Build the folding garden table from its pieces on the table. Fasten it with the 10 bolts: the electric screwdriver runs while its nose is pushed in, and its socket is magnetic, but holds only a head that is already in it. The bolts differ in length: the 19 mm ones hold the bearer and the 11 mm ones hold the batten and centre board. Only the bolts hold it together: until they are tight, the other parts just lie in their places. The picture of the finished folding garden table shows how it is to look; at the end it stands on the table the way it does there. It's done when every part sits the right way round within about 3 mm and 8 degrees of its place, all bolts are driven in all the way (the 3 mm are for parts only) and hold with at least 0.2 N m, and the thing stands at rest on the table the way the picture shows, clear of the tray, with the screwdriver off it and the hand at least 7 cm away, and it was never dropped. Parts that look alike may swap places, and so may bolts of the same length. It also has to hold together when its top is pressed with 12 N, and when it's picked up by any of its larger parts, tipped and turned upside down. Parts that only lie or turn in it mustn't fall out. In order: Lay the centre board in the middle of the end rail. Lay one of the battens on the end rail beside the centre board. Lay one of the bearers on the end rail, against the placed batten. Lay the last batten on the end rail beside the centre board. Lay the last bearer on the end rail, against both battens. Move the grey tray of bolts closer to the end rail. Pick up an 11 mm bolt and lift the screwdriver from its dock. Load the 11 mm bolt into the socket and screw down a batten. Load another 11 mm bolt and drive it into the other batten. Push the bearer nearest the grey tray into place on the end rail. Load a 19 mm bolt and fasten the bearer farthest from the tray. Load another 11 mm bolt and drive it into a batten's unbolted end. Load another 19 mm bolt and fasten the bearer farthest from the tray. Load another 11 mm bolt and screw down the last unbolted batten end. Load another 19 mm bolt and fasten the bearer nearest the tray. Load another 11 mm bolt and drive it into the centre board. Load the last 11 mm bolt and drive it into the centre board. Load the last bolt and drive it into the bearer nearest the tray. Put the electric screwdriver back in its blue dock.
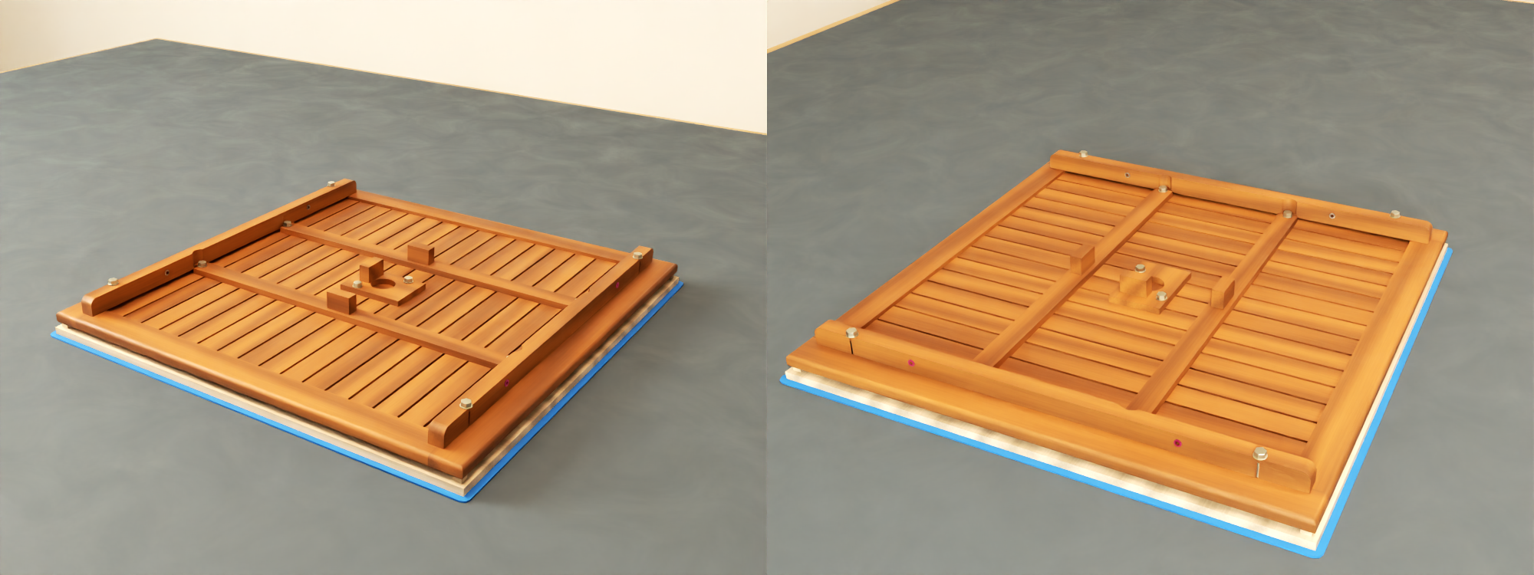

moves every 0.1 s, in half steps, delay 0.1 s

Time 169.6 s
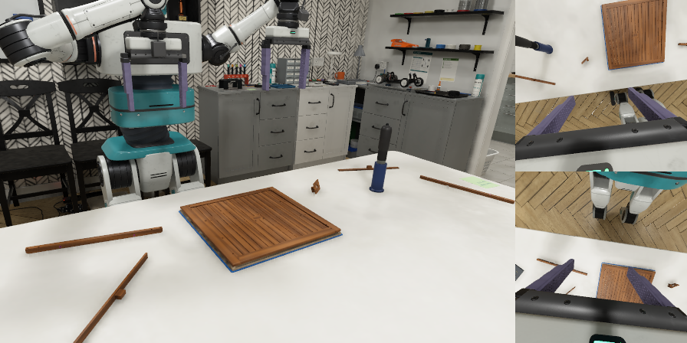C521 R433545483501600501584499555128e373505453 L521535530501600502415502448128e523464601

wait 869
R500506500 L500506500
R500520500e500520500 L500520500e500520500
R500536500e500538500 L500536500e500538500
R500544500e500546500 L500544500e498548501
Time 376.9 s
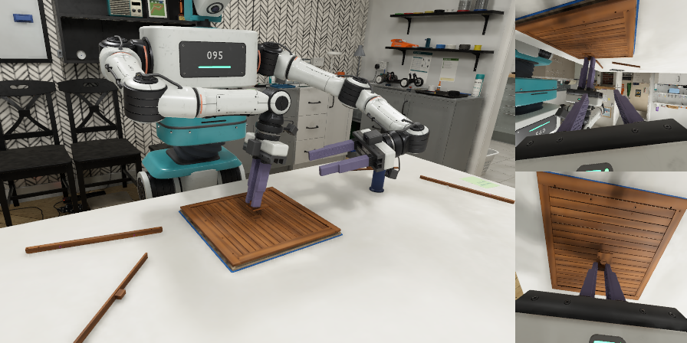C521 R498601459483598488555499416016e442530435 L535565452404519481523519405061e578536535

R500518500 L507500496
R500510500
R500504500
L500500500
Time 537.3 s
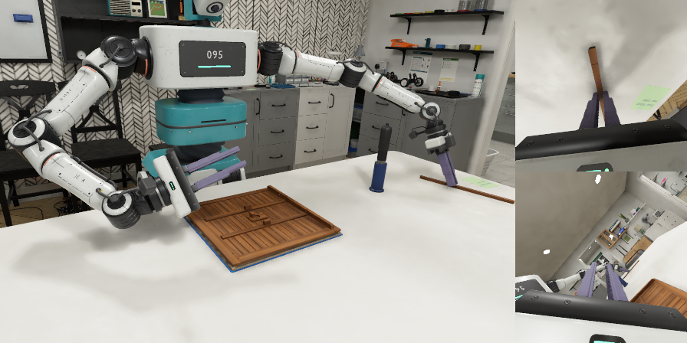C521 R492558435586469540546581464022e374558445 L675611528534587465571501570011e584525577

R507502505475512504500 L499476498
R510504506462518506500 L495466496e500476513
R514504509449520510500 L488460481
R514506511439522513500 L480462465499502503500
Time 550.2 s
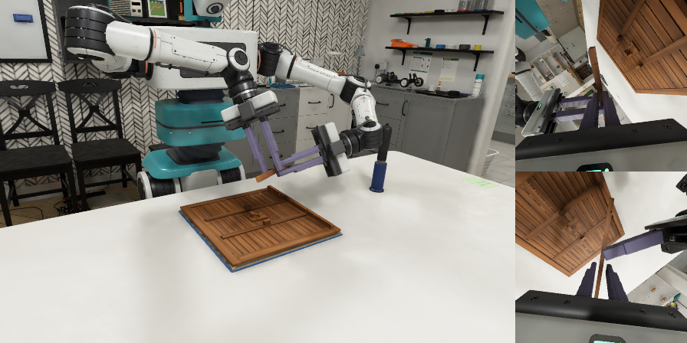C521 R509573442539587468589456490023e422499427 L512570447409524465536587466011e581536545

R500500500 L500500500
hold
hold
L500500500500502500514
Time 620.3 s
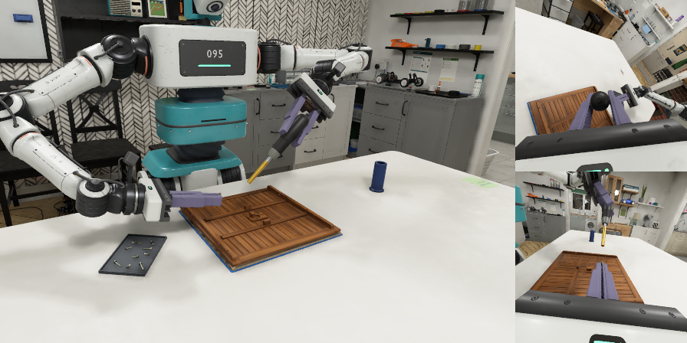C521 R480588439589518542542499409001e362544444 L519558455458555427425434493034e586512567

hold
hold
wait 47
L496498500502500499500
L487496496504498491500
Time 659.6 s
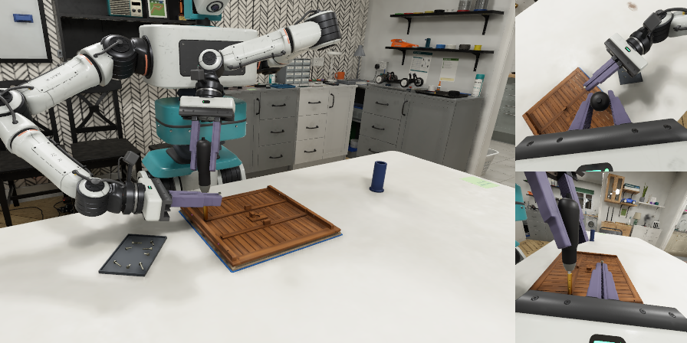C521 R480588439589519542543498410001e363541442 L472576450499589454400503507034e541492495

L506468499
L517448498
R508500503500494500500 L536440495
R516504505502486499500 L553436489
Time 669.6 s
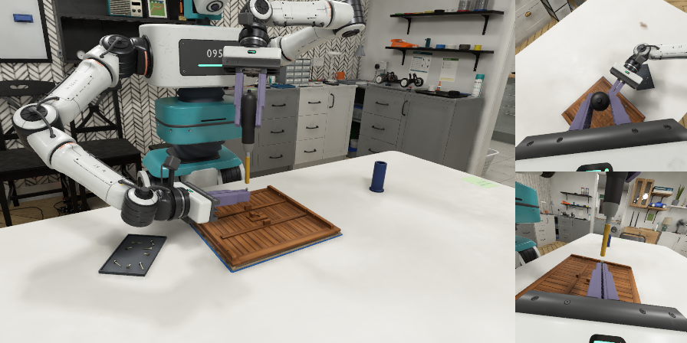C521 R495588446574518565566499425001e385547434 L498547443499589454400502507034e561483514

R499484503500490500500
R500490500500496500500
R500494500
R502496499
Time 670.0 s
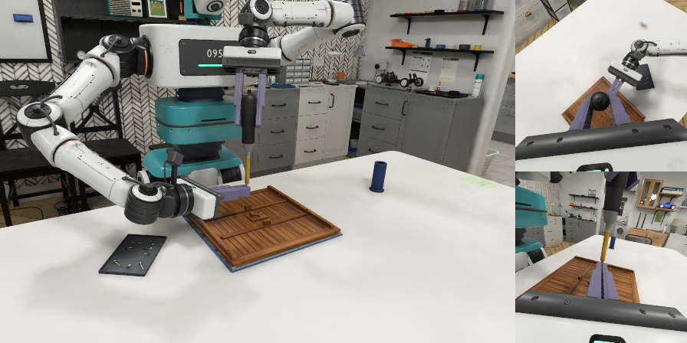C521 R495585447570518569570499429001e388546433 L498547443498589454400502508034e561483514

R501498502
R501498502
R498498501
hold
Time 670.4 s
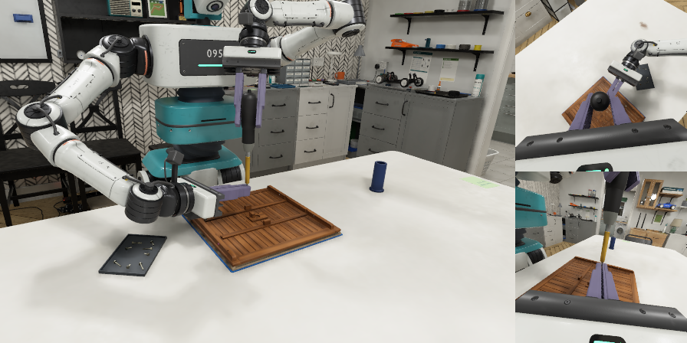C521 R495585447570518569570499429001e388546433 L498547443499589454400502507034e561483514

R497498499
R499498498500504500500
R500496500500512500500
R500496500500520500500
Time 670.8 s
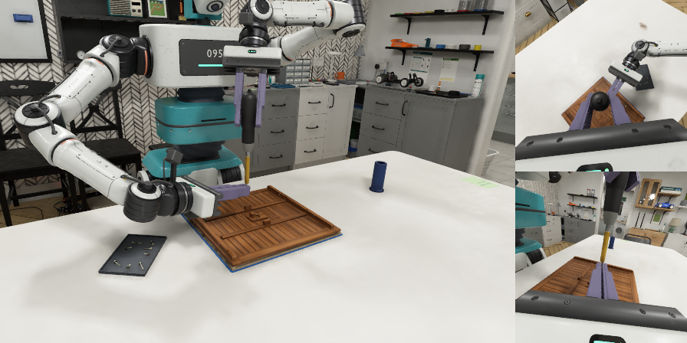C521 R495585447571518568569499428001e387546433 L498547443498589454400502508034e561483514

R500496500501522497500
R500498500501518497500
R500498500500510500500
hold
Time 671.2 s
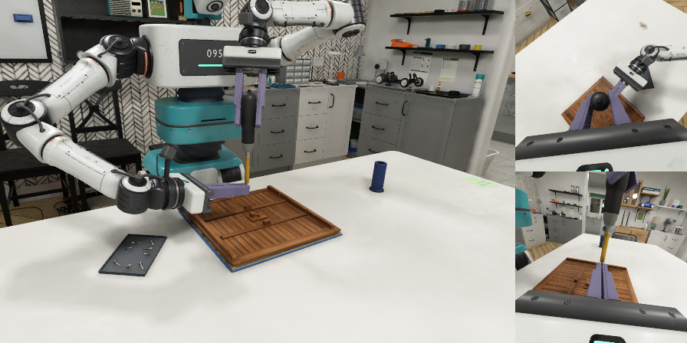C521 R495584447581518556557499418001e378546436 L498547443498589454400502508034e561483514

hold
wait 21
R500500500500500500515
R500500500500500500512
hold
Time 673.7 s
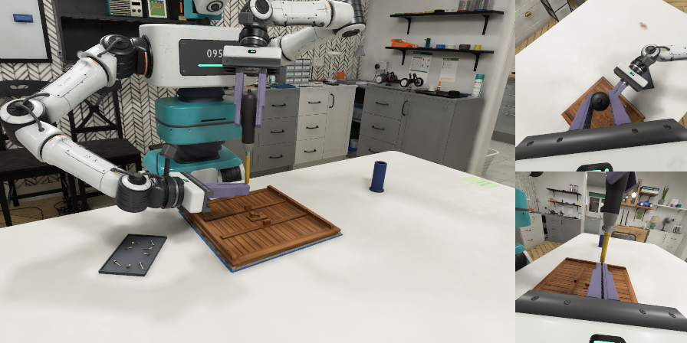C521 R495584447581518556557499418001e377545436 L498547443498589454400502507034e561483514

hold
R496502497
R491502496
R483498489
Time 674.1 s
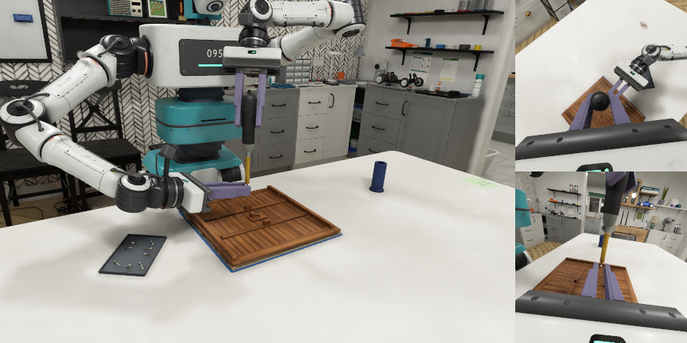C521 R494584447581518556557499418013e377545436 L498547443499589454400502507034e561483514

R471494479
R459492469 L497498499
R442486458e474478502 L491506491
R432478450 L482520482
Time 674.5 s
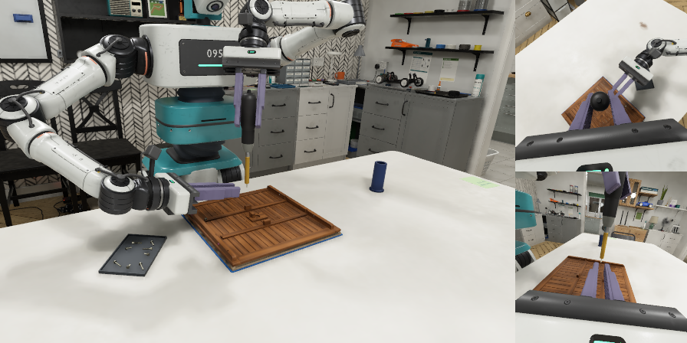C521 R489583442581518556557499418013e374543437 L498547443498589454400502507034e561483514

R432476450 L470538473
R441478460 L463550463e463516458
R459486474 L458560457
R476492483 L458562458
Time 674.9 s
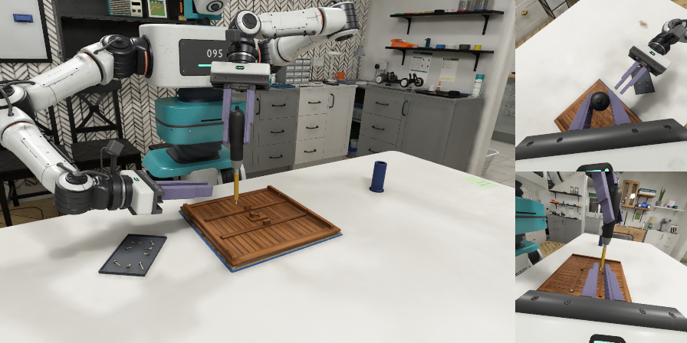C521 R473578431581518555556499417013e368538438 L491557436499589454400502507034e555486507

R489496492 L467556467498500501500
L478544480
L489528492
L496514497
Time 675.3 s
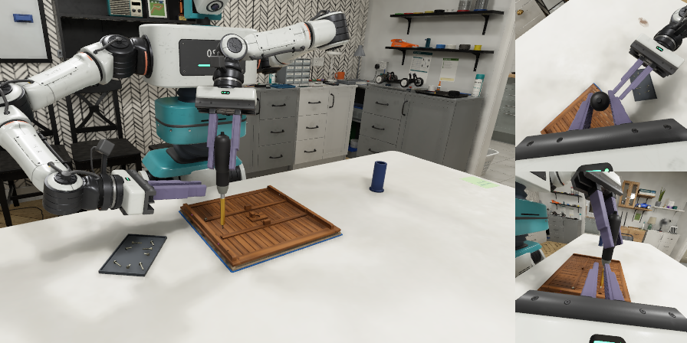C521 R471577430581518556557499418013e367537438 L484569430499588453400502507034e547493499

L500504500
hold
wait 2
L500498500
hold
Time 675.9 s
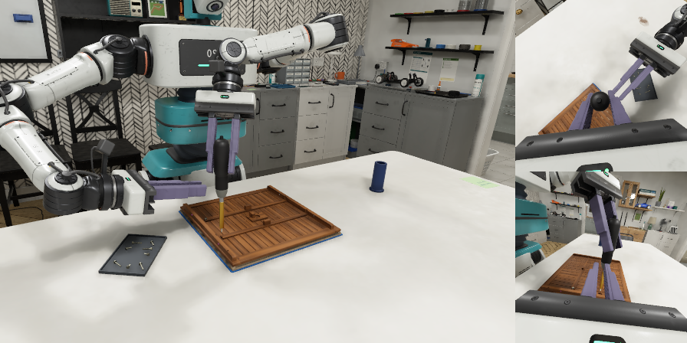C521 R471577430581518556557499418013e367537438 L484570429498588453400502507034e547494498

hold
hold
hold
hold
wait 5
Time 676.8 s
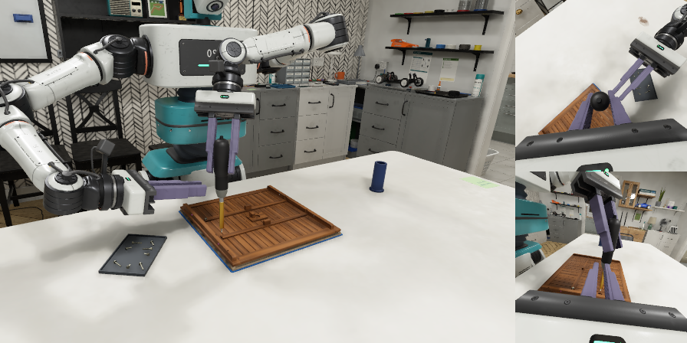C521 R471577430581518556557499418013e367537438 L484570429498588453400502507034e547494498

hold
hold
hold
hold
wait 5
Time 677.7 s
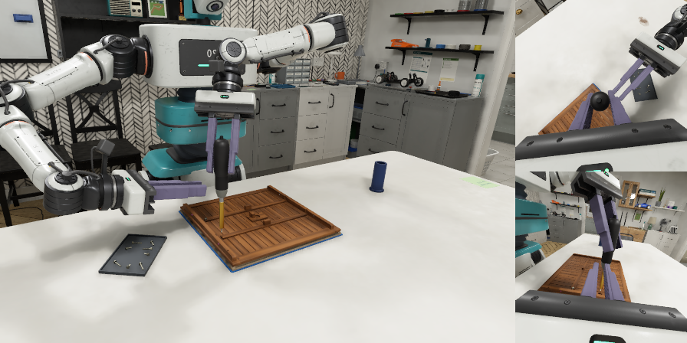C521 R471577430581518556557499418013e367537438 L484570429498588453400502507034e547494498

hold
hold
hold
hold
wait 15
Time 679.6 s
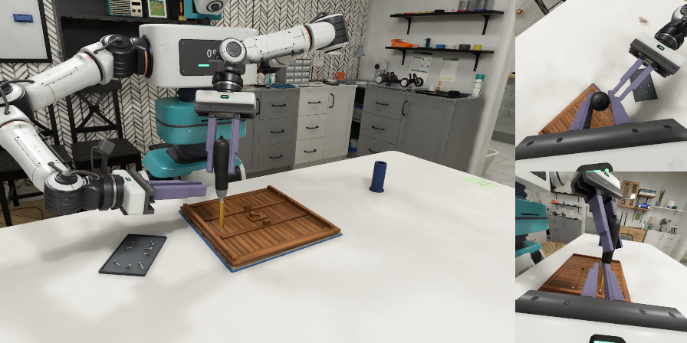C521 R471577430581518556557499418013e367537438 L484570429498588453400502507034e547494498

L500500500
L503506501
L503512501
L503512501
L500510500
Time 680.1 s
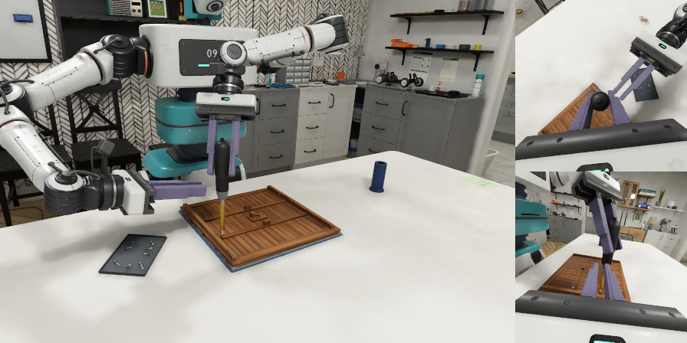C521 R471577430581518556557499418013e367537438 L485572429498588453400502507034e547495498

hold
L499502498
L499502498
L500504500
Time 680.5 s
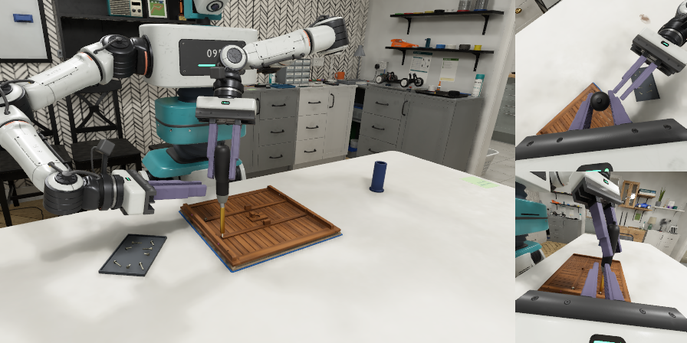C521 R471577430581518556557499418013e367537438 L485573429498588453400502507034e547496498

L500504500
L498504501
L497502499
hold
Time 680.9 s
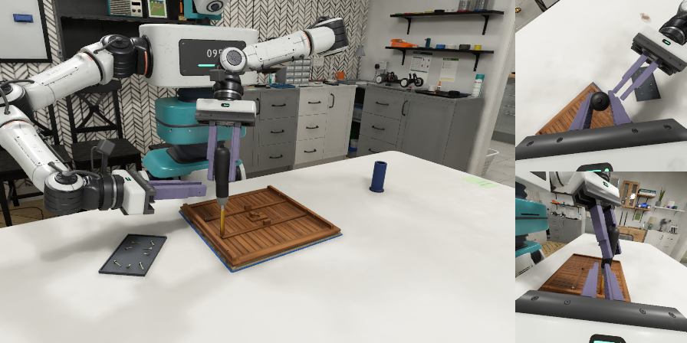C521 R471577430581518556557499418013e367537438 L484575429499589453400502507034e547496497

L501500497
L504500498
L503500501
L502500504
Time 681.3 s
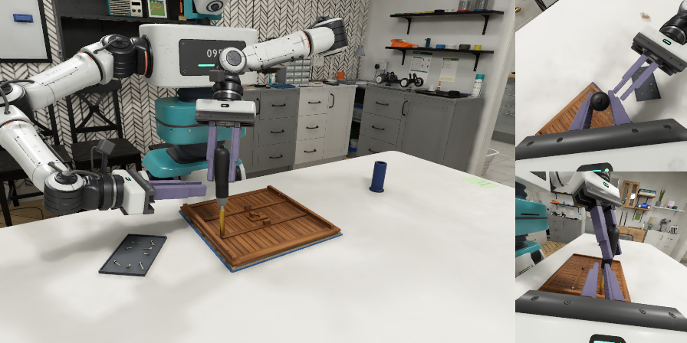C521 R471577430581518556557499418013e367537438 L485575429499589454400502507034e547496497

L499500503
L498498501
hold
L499496498
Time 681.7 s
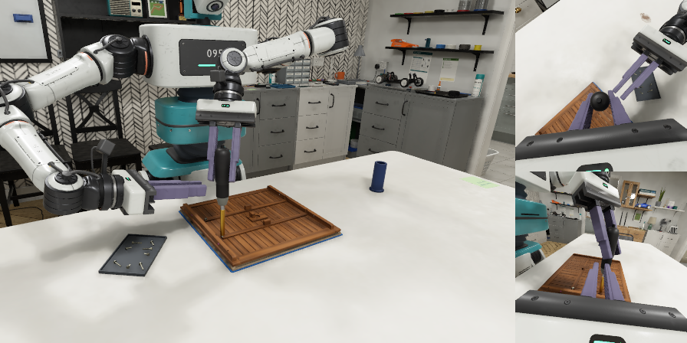C521 R471577430581518556557499418013e367537438 L485575429498588453400502507034e547496497

hold
hold
hold
hold
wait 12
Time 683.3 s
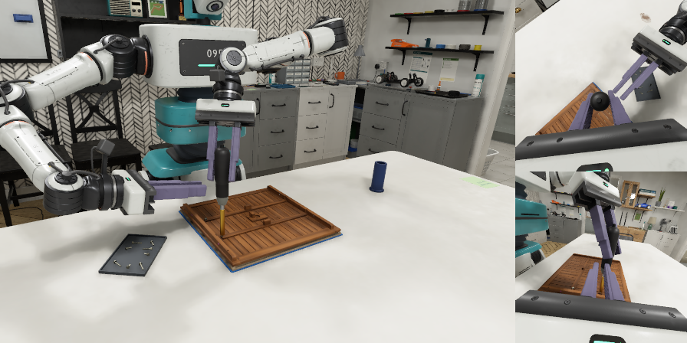C521 R471577430581518556557499418013e367537438 L484575429498589454400502507034e547496497

L500500500
L500502500
L500506500
L498510501
R500500500 L498514501
L500514500
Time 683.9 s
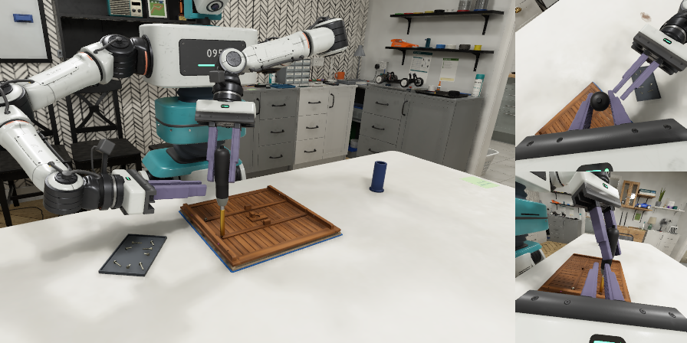C521 R471577430581518556557499418013e367537438 L484575429499589453400503507034e547496497

L500512500
L502512499
L502512499498500501500
hold
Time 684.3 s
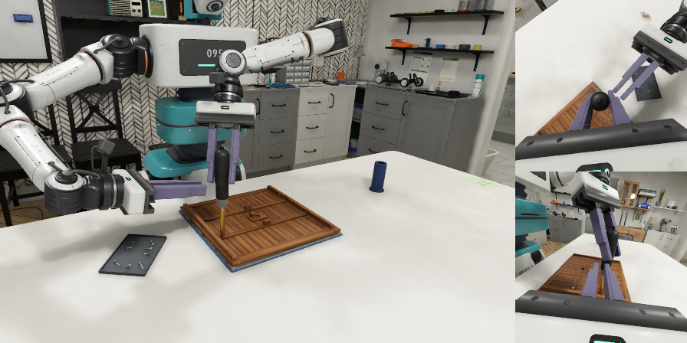C521 R471577430581518556557499418013e367537438 L484576429499589454400502508034e547497497

hold
hold
L499512498
hold
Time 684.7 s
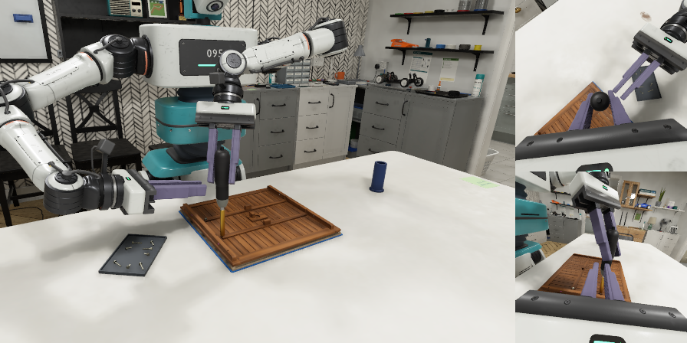C521 R471577430581518556557499418013e367537438 L485576429499588453400502508034e547497497

hold
hold
hold
hold
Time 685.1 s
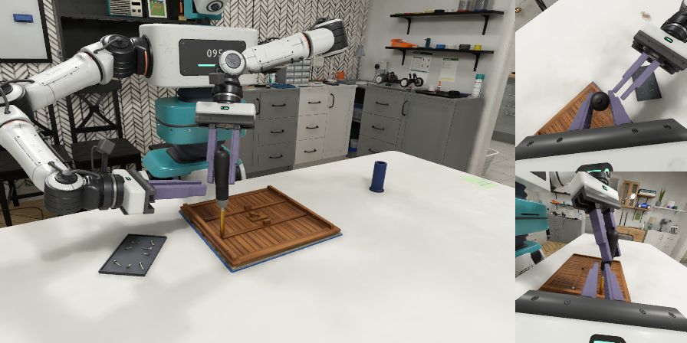C521 R471577430581518556557499418013e367537438 L484576429499588453400503507034e547497497

hold
hold
hold
hold
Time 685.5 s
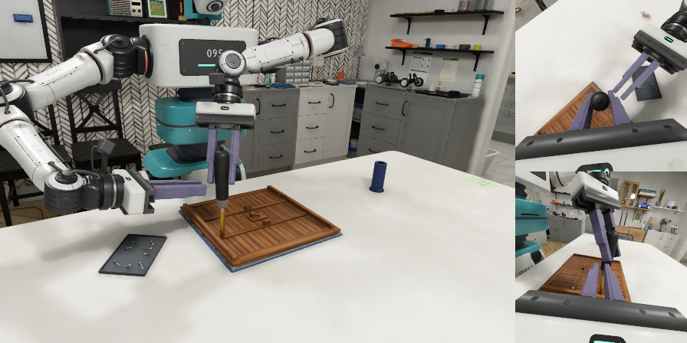C521 R471577430581518556557499418013e367537438 L484576429499588453400503507034e547497497

L502512499
hold
hold
hold
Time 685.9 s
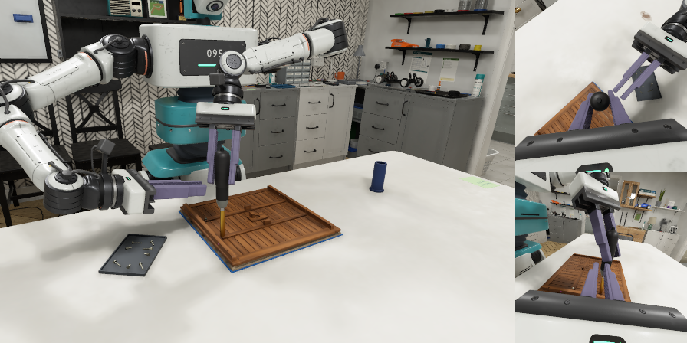C521 R471577430581518556557499418013e367537438 L485576429499588453400502507034e547497497

hold
hold
hold
L499510498
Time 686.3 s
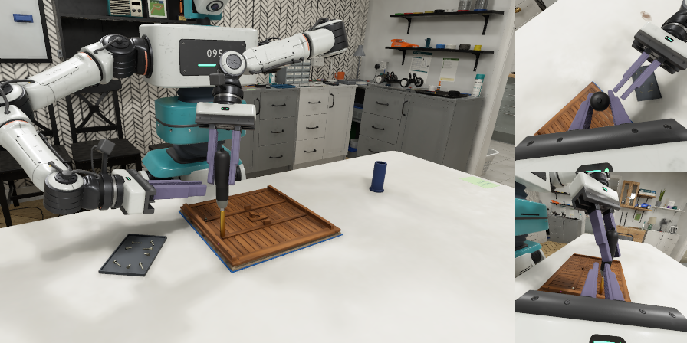C521 R471577430581518556557499418013e367537438 L485576429499588453400502507034e547497497

hold
hold
L500512500
hold
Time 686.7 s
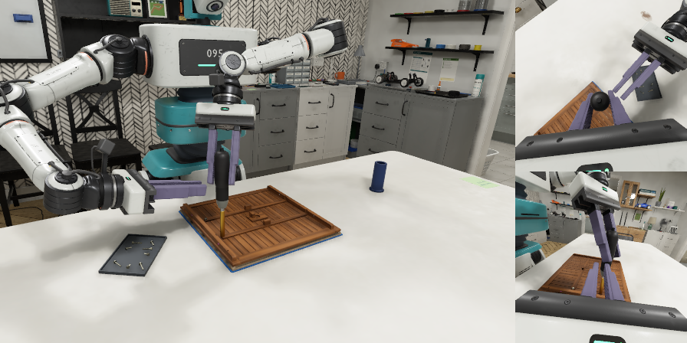C521 R471577430581518556557499418013e367537438 L484577429499588453400503507034e547497497

hold
hold
hold
hold
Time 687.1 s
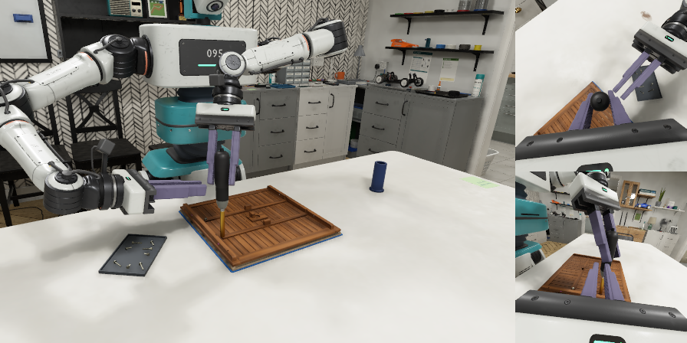C521 R471577430581518556557499418013e367537438 L484577429499588453400503507034e547497497

hold
hold
hold
hold
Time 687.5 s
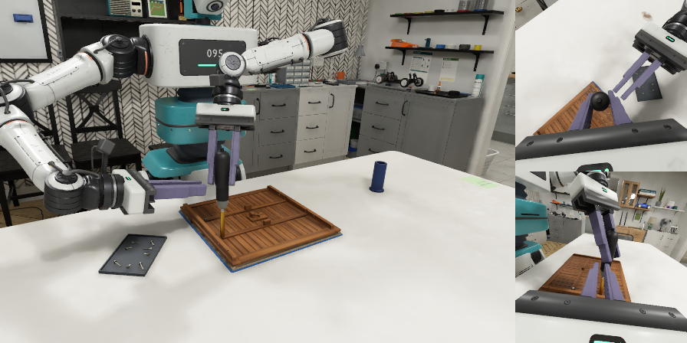C521 R471577430581518556557499418013e367537438 L485577429499588453400502506034e547497497

hold
hold
hold
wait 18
L499508498
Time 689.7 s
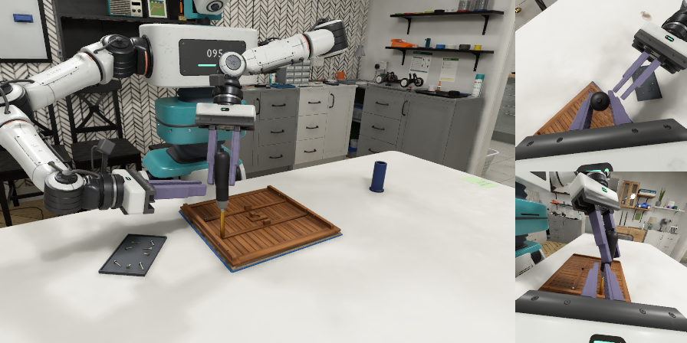C521 R471577430581518556557499418013e367537438 L484577429499588453400503507034e547497497

L499506498
L499502498
L500492500
L500482500
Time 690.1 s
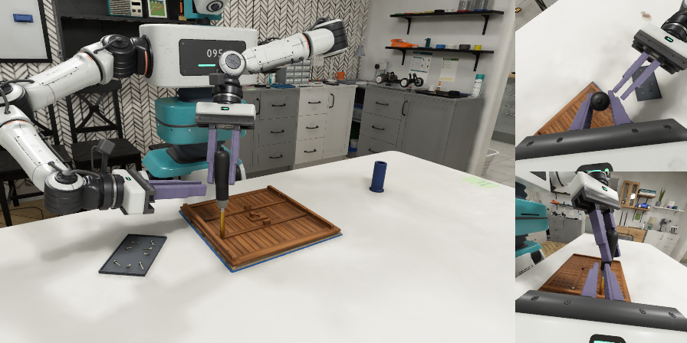C521 R471577430581518556557499418013e367537438 L484576429499588453400503507034e547497497

R501502502494498501500 L500472500
R501502506483496502500 L500460500
R500504509471492504500 L499468503
R503508510458488506500 L501476502
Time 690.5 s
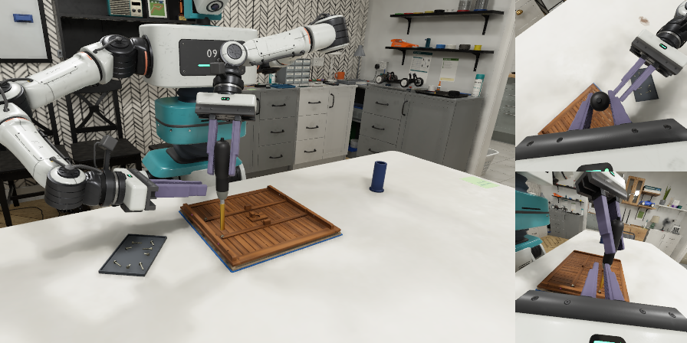C521 R471578431580524556559492419013e366536438 L484570429498588453400502507034e547494498

R502514513448484509500 L511486499500498500500
R503516514442480510513 L524492499500496500500
R503518514440476510500 L546494499500490500500
R500520513441472512526e505468488 L567492499502486499500
